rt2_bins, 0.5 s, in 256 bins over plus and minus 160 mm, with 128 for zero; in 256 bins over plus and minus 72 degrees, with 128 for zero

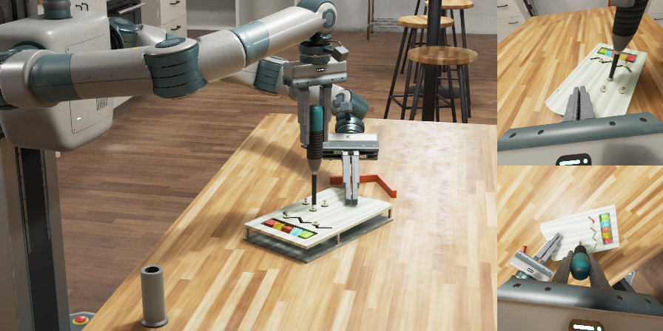R 686 -25 207, 0 1 -100, -71 -70 -1, 35. L 760 31 55, 22 -77 -61, -96 -27 0, 4. Base. Camera 1135 -1682 720, -32 89 -32, 94 34 -1

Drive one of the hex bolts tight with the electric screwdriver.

0 128 128 128 128 128 128 255 128 128 128 128 128 128 241 128 128 128
